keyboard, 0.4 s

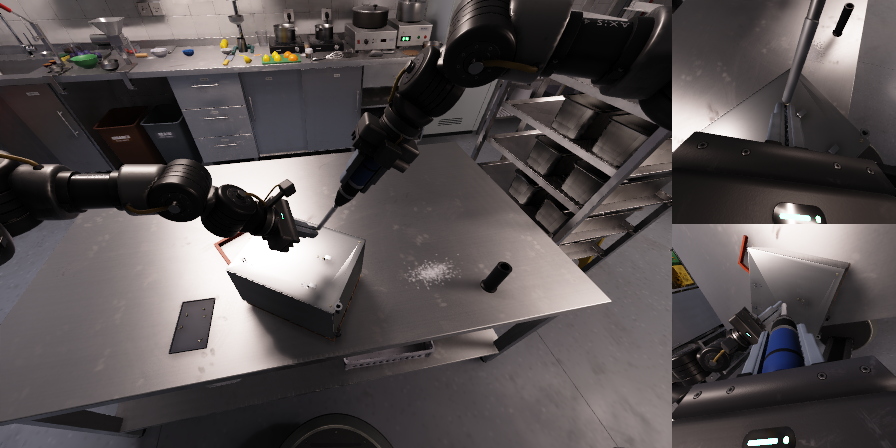R 38 314 410, -50 87 0, 87 50 0, 37. L -59 460 405, 64 68 36, 33 18 -93, 2. Base. Camera 1494, 0 73 68, 100 0 0

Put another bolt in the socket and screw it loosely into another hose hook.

R> a3 f4 x37 L> x2
